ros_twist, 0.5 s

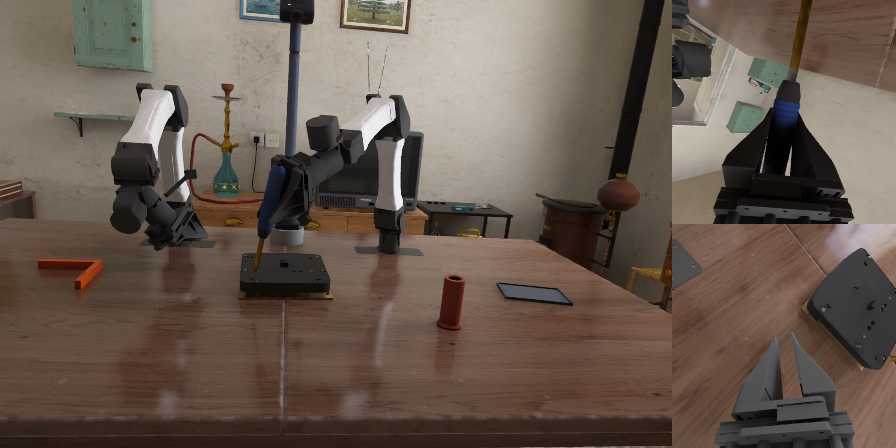R 270 -202 85, -32 58 -75, 52 77 37, 18. L 457 -43 178, 59 -71 -38, 67 70 -25, 30. Camera 1360 -9 386, -97 11 -23, 10 99 7

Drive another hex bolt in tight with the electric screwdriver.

right_twist: {linear: {x: 0.000, y: 0.000, z: 0.000}, angular: {x: 0.00, y: 0.00, z: 0.00}}
right_gripper: {position: 0.018}
left_twist: {linear: {x: -0.134, y: -0.097, z: 0.035}, angular: {x: 0.24, y: -0.34, z: -0.23}}
left_gripper: {position: 0.020}
